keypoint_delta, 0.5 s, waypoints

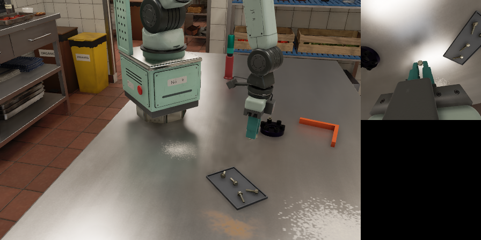R 213 472 830, -5 100 2, -45 0 -89, 13. Camera 1318, 0 46 89, 100 0 0

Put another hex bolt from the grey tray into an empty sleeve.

R513497596564490487595490506
